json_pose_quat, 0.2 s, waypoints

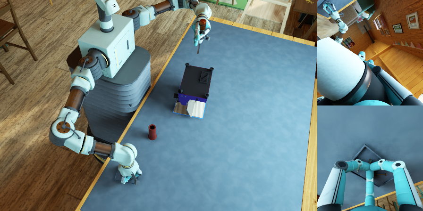R 381 -504 761, 0 0 -100, -92 -39 0, 0, tips 0 -8 131, 7 4 131, -7 4 131. L 483 104 1200, 23 -97 -2, 97 23 1, 24, tips 0 -21 139, 15 -15 156, -16 -8 156. Base. Camera 718 -947 2034, -24 57 -79, 92 40 1
{"right": {"position": [0.381, -0.504, 0.761], "rotation": [0.000, -0.833, 0.553, 0.002], "gripper": 0.000, "thumb": [0.000, -0.008, 0.131], "index": [0.007, 0.004, 0.131], "middle": [-0.007, 0.004, 0.131]}, "left": {"position": [0.483, 0.104, 1.200], "rotation": [0.553, 0.445, 0.558, -0.430], "gripper": 0.024, "thumb": [0.000, -0.021, 0.139], "index": [0.015, -0.015, 0.156], "middle": [-0.016, -0.008, 0.156]}, "base": [0.000, 0.000, 0.000]}

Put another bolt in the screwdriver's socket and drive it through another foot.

{"right": {"position": [0.381, -0.504, 0.759], "rotation": [0.000, -0.833, 0.553, 0.003], "thumb": [0.000, -0.006, 0.131], "index": [0.004, 0.002, 0.130], "middle": [-0.005, 0.002, 0.129]}, "left": {"rotation": [0.551, 0.447, 0.561, -0.428], "gripper": 0.021, "thumb": [0.005, -0.036, 0.127], "index": [0.009, -0.002, 0.153], "middle": [-0.016, 0.001, 0.155]}}
